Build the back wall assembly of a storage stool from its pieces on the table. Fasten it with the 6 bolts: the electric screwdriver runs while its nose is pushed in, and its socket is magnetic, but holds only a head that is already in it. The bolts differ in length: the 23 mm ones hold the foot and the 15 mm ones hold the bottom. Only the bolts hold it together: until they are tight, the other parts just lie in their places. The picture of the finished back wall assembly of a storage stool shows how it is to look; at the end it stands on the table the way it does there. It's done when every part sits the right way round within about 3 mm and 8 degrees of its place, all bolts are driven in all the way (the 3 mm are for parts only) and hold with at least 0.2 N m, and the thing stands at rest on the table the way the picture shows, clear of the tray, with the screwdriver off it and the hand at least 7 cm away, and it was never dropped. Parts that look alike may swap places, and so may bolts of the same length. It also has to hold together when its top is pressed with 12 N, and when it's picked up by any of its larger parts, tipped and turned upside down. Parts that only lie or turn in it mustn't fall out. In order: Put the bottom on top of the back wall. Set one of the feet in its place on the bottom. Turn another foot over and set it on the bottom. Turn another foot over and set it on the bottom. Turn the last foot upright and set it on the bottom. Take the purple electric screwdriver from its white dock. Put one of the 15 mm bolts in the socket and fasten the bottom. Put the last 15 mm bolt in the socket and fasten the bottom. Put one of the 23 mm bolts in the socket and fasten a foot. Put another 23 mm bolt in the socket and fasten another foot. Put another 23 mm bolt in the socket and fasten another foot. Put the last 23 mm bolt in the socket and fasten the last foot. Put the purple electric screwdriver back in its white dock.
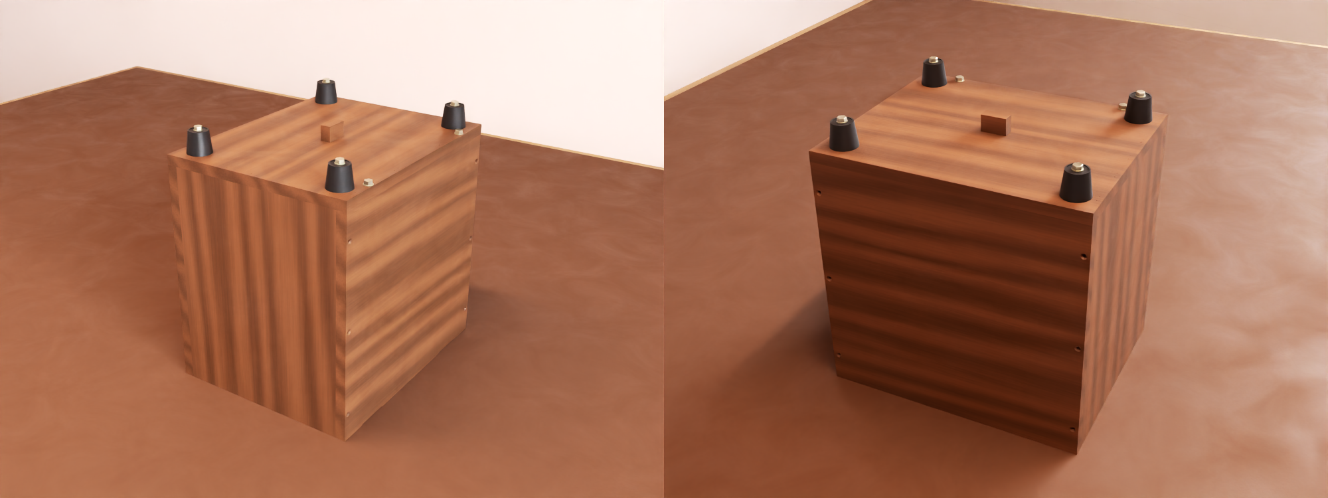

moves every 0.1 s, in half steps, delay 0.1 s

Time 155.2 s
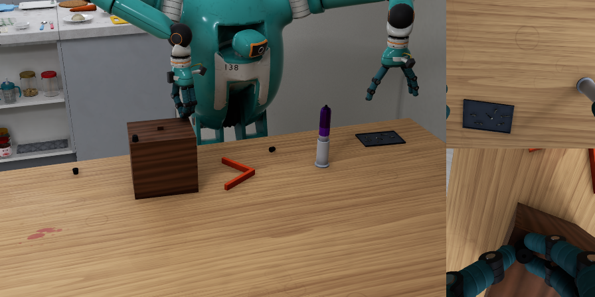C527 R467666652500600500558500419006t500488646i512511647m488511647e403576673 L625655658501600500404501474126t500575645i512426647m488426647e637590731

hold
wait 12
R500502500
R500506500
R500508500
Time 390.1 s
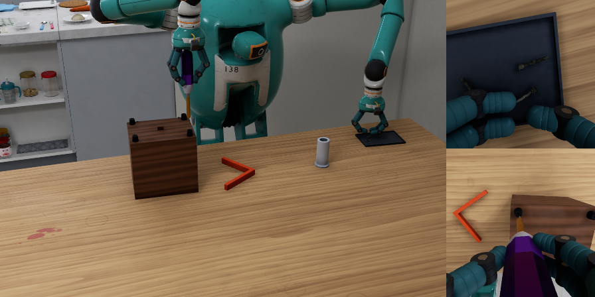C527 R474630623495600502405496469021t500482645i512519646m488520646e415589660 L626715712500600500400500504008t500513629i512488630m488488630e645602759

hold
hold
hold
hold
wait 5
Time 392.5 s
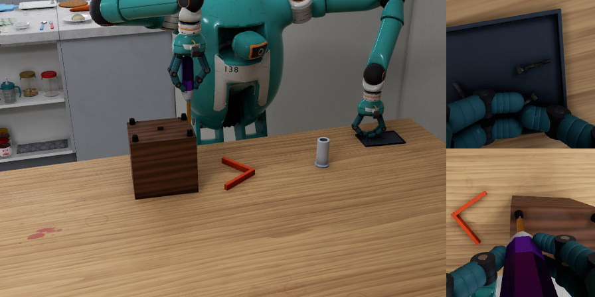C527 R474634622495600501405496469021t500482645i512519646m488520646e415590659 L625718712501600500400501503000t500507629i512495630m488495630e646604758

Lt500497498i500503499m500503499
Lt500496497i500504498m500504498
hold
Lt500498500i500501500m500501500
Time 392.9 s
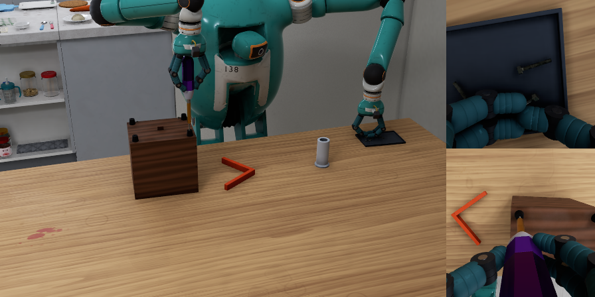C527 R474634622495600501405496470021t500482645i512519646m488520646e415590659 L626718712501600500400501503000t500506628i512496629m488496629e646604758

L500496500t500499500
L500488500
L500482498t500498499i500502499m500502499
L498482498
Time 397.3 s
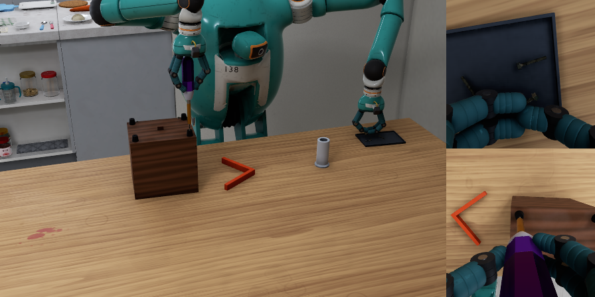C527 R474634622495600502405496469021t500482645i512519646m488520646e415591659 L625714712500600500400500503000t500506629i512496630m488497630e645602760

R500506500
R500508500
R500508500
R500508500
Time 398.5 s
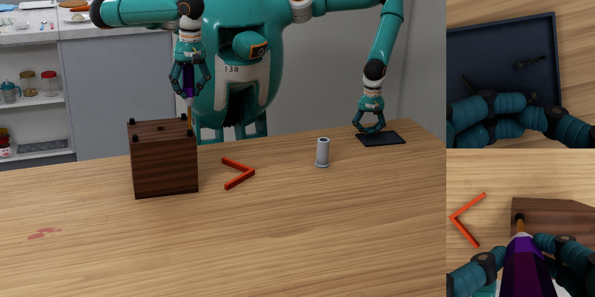C527 R475639622495600501405496470020t500482645i512519646m488520646e414593659 L625714712500600500400500503000t500506629i512496630m488497630e645602760

R500510502
hold
hold
R500510500
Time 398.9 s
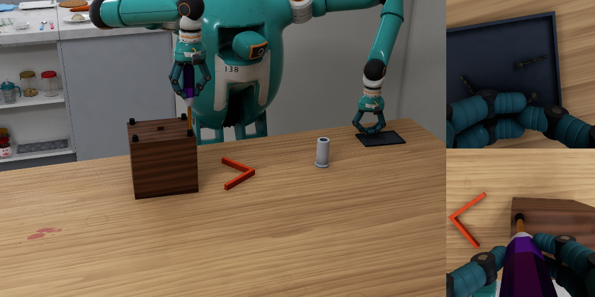C527 R475639622495600501405496470020t500482645i512519646m488520646e414593659 L625714712500600500400500503000t500506629i512496630m488497630e645602760

hold
hold
hold
R498510502
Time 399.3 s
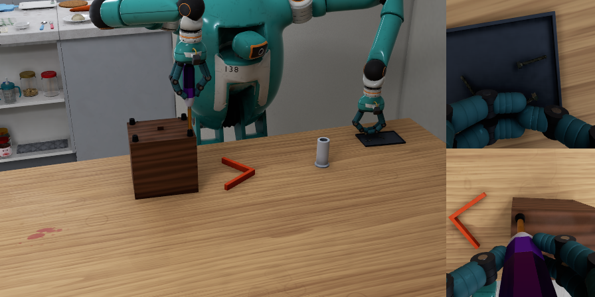C527 R475639622495600501405496470020t500482645i512518646m488520646e414593659 L625714712500600500400500503000t500506629i512496630m488497630e645602760

hold
R498510500
hold
hold
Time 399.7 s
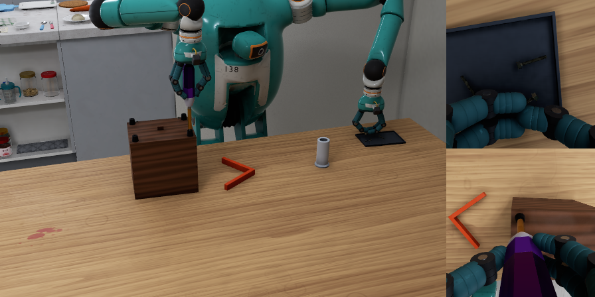C527 R475639622495600501405496470020t500482645i512518646m488520646e414593659 L625714712500600500400500503000t500506629i512496630m488497630e645602760

hold
hold
hold
hold
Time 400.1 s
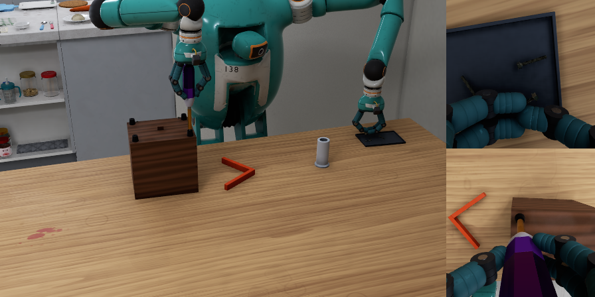C527 R475639622495600501405496470020t500482645i512518646m488520646e414593659 L625714712500600500400500503000t500506629i512496630m488497630e645602760

hold
hold
hold
hold
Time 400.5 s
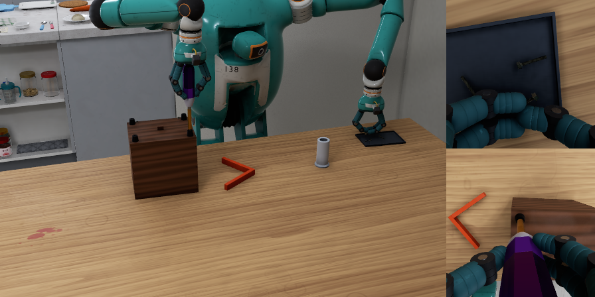C527 R475639622495600501405496470020t500482645i512518646m488520646e414593659 L625714712500600500400500503000t500506629i512496630m488497630e645602760

hold
hold
hold
hold
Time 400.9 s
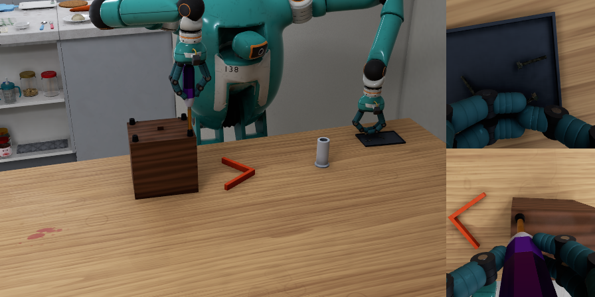C527 R475639622495600501405496470020t500482645i512518646m488520646e414593659 L625714712500600500400500503000t500506629i512496630m488497630e645602760

hold
hold
hold
L498496498
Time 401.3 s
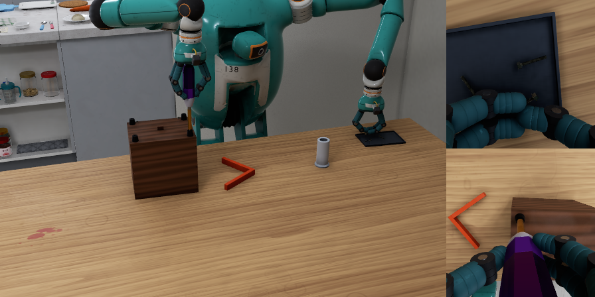C527 R475639622495600501405496470020t500482645i512518646m488520646e414593659 L625714712500600500400500503000t500506629i512496630m488497630e645602760

L495492495500500502500
R498510500 L483484492497502506500
L466474483497504508500
L447466474497506510500
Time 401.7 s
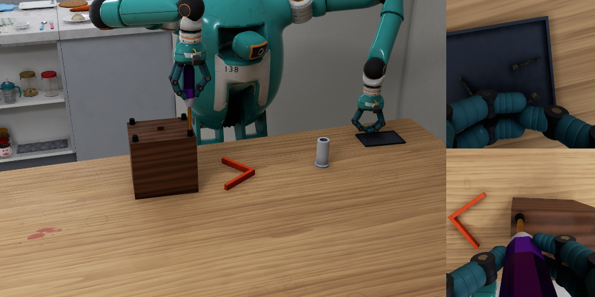C527 R475640622495600501405496470020t500482645i512518646m488520646e414593659 L624712711499600499400499504000t500505629i512496630m488497630e645601760

L432460466496506512500
R498510500 L421458459496506514500
L415462456496508514500e498498459
R500510500 L416464454496508514500
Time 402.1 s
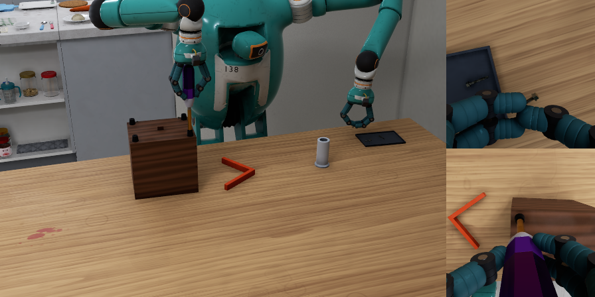C527 R475640622495600501405496470020t500482645i512518646m488520646e414593659 L607703703489599496401489509000t500505629i512496630m488497630e645600755

L416464450496508514500
L414464450496506514500
L414468452496506514500
L412468451494508513500
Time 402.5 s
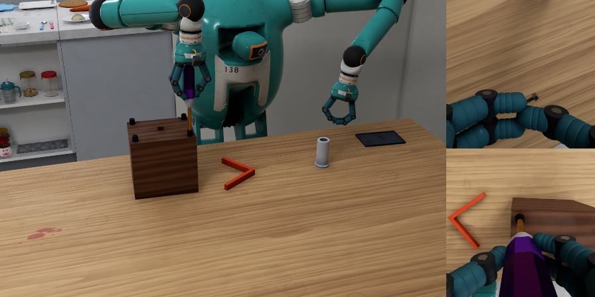C527 R475640622495600501405496470020t500482645i512518646m488520646e414593659 L590696694480598494403481514000t500505629i512496630m488497630e644601746

L412468451494508513500e482504439
L412466453494506515500
L412466453494506515500
L409470455494506513500
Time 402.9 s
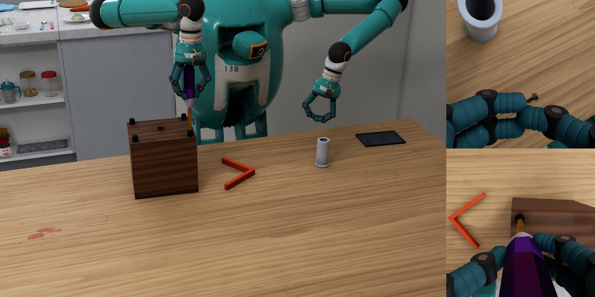C527 R475640622495600501405496470020t500482645i512518646m488520646e414593659 L571688683470595491406472520000t500505629i512496630m488497630e640603733

R500510500 L408468451492506513500e469506431
L408470451492508513500
L410472451494508513500
L412470449492506513500
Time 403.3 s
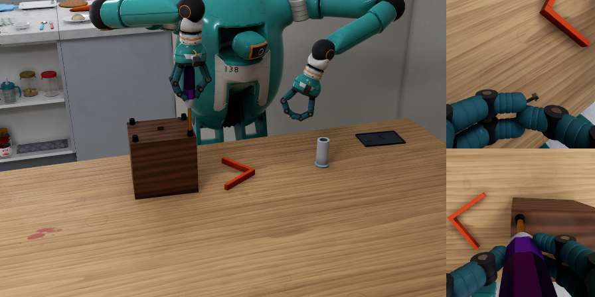C527 R475640622495600501405496470020t500482645i512518646m488520646e414593659 L550682673460591489411464527000t500505629i512496630m488497630e633605718

L412470449492506513500
R498510500 L410468449492506513500e449504443
R498510500 L408470453492506513500
L409472455492506513500
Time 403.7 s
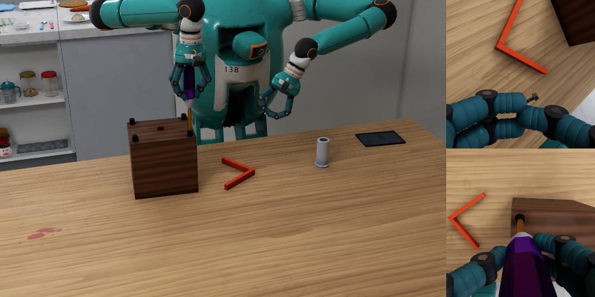C527 R475640622495600501405496470020t500482645i512518646m488520646e414593659 L528674661450586486416457534000t500505629i512496630m488497630e620607701

L411472455492506513500
R500510500 L414472454490504513500i500502499
L412472453490504513500t500497498i500503499
R498510502 L414472454492506513500m500503499e437504461
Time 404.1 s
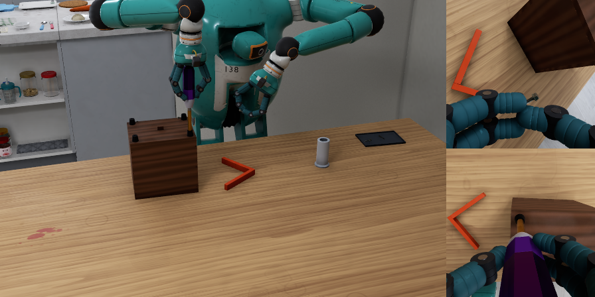C527 R475640622495600501405496470020t500482645i512518646m488520646e414593659 L510668652443580484422452539000t500505629i512496630m488497630e610610694

L419474455492506513500i500503498m500503498
L431480460492504511500t500496498
L446482468493502509500
L465486477493502507500
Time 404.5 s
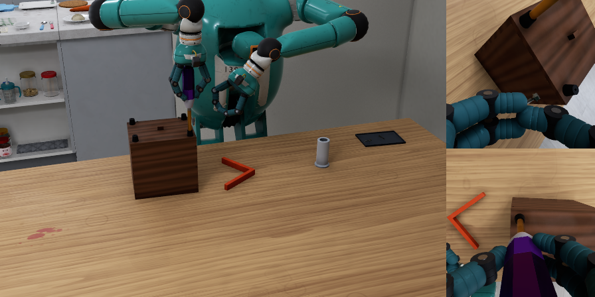C527 R475641622495600501405496469021t500482645i512518646m488521646e414594659 L492663643435574483428447545000t500505629i512497630m488497630e597611686

L482494487t500497498m500502499
L493498495
hold
Li500503499
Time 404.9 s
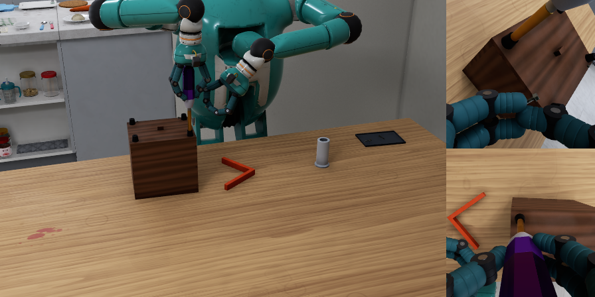C527 R475641622495600501405496469021t500482645i512518646m488520646e414594659 L487661640433572481430447548000t500505629i512496630m488497630e593612685

L500502498
hold
hold
hold
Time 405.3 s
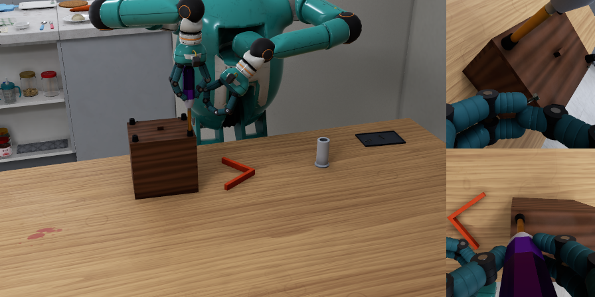C527 R475641622495600501405496470021t500482645i512518646m488520646e414594659 L487661639433572481430447548000t500505629i512497630m488497630e593612685

hold
hold
hold
hold
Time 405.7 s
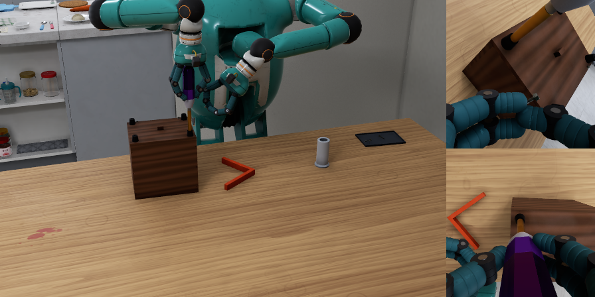C527 R475641622495600501405496470021t500482645i512518646m488520646e414594659 L487661639433572481430447548000t500505629i512497630m488497630e593612685

hold
hold
hold
hold
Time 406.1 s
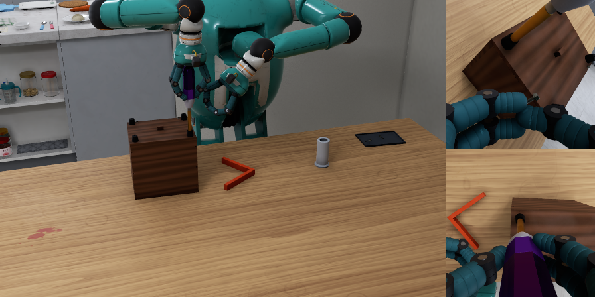C527 R475641622495600501405496470021t500482645i512518646m488520646e414594659 L487661639433572481430447548000t500505629i512497630m488497630e593612685

hold
hold
hold
hold
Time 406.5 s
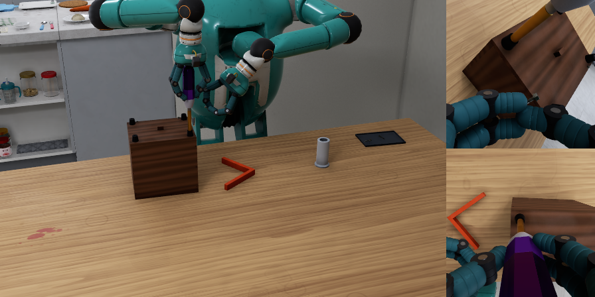C527 R475641622495600501405496470021t500482645i512518646m488520646e414594659 L487661639433572481430447548000t500505629i512497630m488497630e593612685

hold
hold
hold
hold
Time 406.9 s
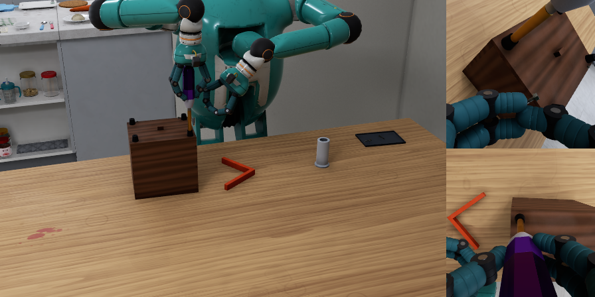C527 R475641622495600501405496470021t500482645i512518646m488520646e414594659 L487661639433572481430447548000t500505629i512497630m488497630e593612685

hold
hold
hold
hold
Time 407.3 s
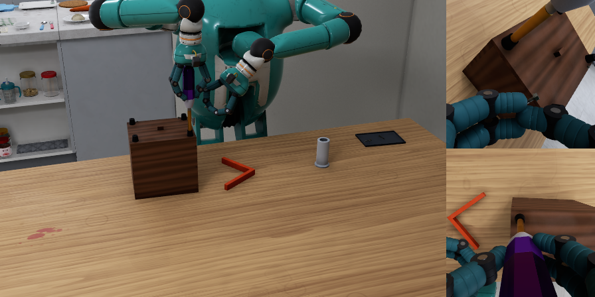C527 R475641622495600501405496470021t500482645i512518646m488520646e414594659 L487661639433572481430447548000t500505629i512497630m488497630e593612685

hold
hold
hold
hold
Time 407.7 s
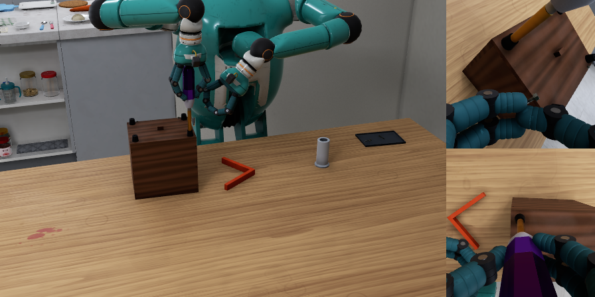C527 R475641622495600501405496470021t500482645i512518646m488520646e414594659 L487661639433572481430447548000t500505629i512497630m488497630e593612685

hold
hold
hold
hold
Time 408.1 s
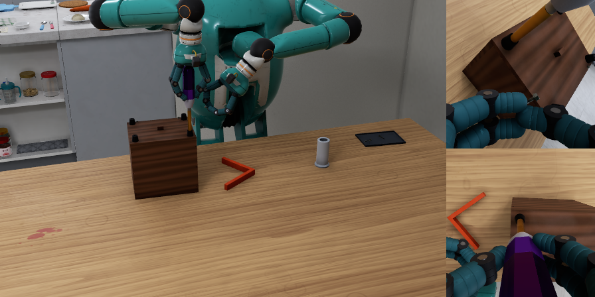C527 R475641622495600501405496470021t500482645i512518646m488520646e414594659 L487661639433572481430447548000t500505629i512497630m488497630e593612685

hold
hold
hold
hold
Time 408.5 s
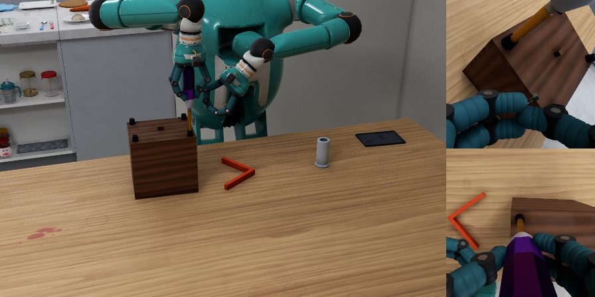C527 R475641622495600501405496470021t500482645i512518646m488520646e414594659 L487661639433572481430447548000t500505629i512497630m488497630e593612685

hold
hold
hold
hold
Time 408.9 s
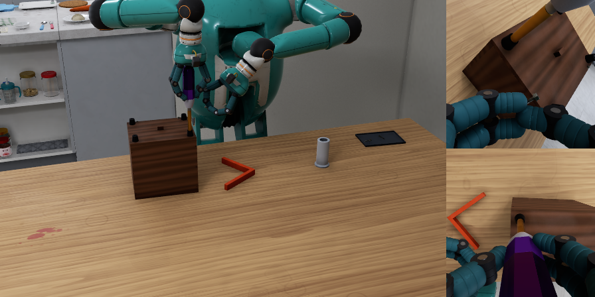C527 R475641622495600501405496470021t500482645i512518646m488520646e414594659 L487661639433572481430447548000t500505629i512497630m488497630e593612685

hold
hold
hold
hold
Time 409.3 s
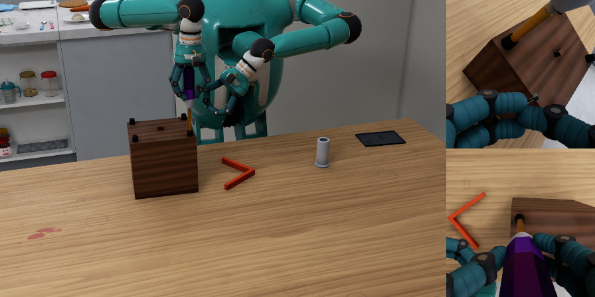C527 R475641622495600501405496470021t500482645i512518646m488520646e414594659 L487661639433572481430447548000t500505629i512497630m488497630e593612685

hold
hold
hold
hold
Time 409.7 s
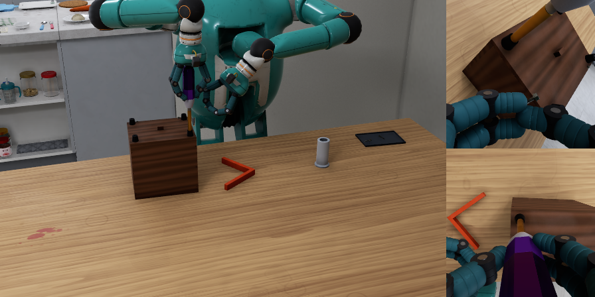C527 R475641622495600501405496470021t500482645i512518646m488520646e414594659 L487661639433572481430447548000t500505629i512497630m488497630e593612685

hold
hold
hold
hold
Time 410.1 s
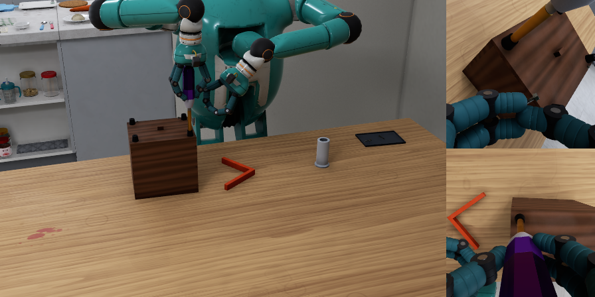C527 R475641622495600501405496470021t500482645i512518646m488520646e414594659 L487661639433572481430447548000t500505629i512497630m488497630e593612685

hold
hold
hold
hold
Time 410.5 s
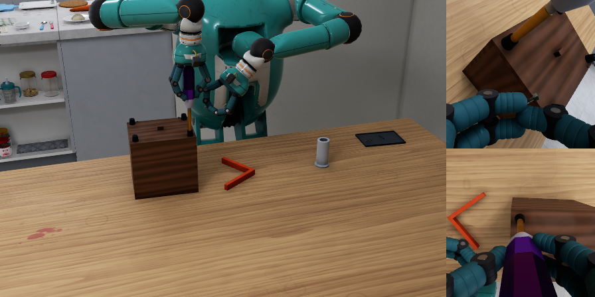C527 R475641622495600501405496470021t500482645i512518646m488520646e414594659 L487661639433572481430447548000t500505629i512497630m488497630e593612685

hold
R500506500
R500500500
R500492500
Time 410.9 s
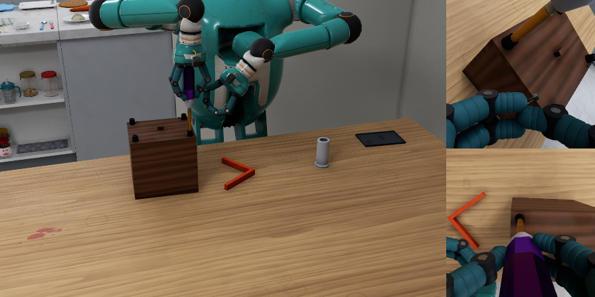C527 R475640622495600501405496470021t500482645i512518646m488520646e414593659 L487661639433572481430447548000t500505629i512497630m488497630e593612685

R500484500 L500500500
R500476500500500498500
R496466501501500490500
R490468503504500482500
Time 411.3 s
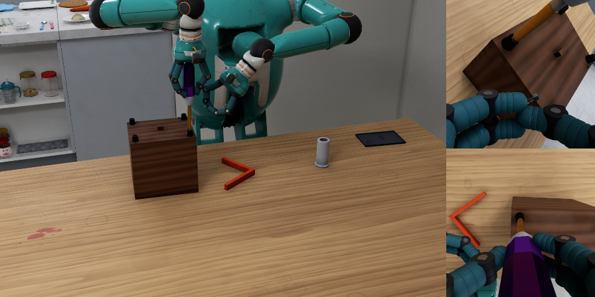C527 R475637622496600501405496470021t500481645i512518646m488520646e414592659 L487661639433572481430447548000t500505629i512497630m488497630e593612684

R479472507508500473500
R468476510511500463500
R456480514513502453500
R447482517515502448500
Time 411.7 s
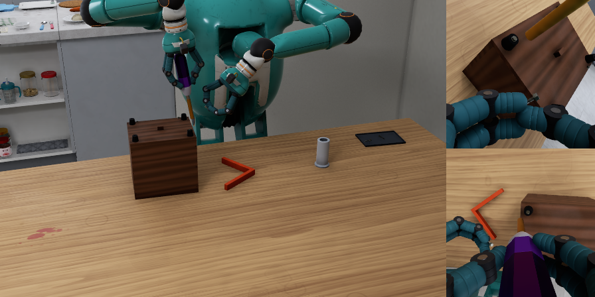C527 R471631624516599507406517470021t500481645i512518646m488520646e405592665 L487661639433572481430447548000t500505629i512497630m488497630e593612685

R445484519515500448500
R449486517513500451500
R460492515510500459500
R470496510509500467500
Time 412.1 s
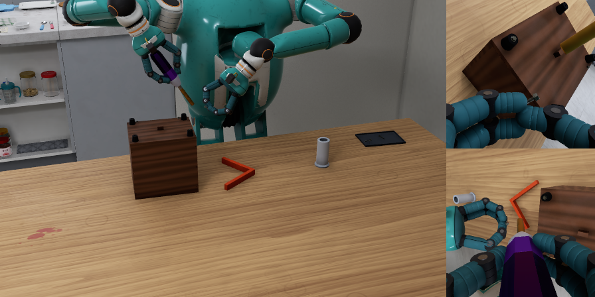C527 R460627628552584516420554474021t500481645i512518646m488520646e389595679 L487661639433572481430447548000t500505629i512497630m488497630e593612685

R483498504507500479500
R492498501504500488500
hold
hold
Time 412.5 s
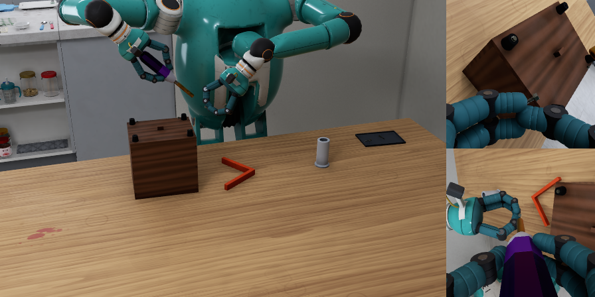C527 R456626629566573519431569477021t500482645i512518646m488520646e385596684 L487661639433572481430447548000t500505629i512497630m488497630e593612685

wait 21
Ri500478490
hold
hold
hold
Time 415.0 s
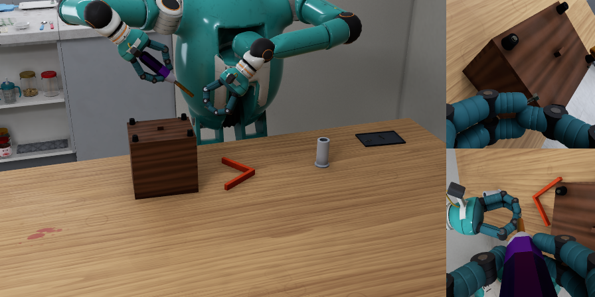C527 R456626629566572519431569477021t500481645i512518646m488520646e385596684 L487661639433572481430447548000t500505629i512497630m488497630e593612685

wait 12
R500500500
R505506505496498499500
R512514512490494499500
R522524517484492496500
R528532520480490495500
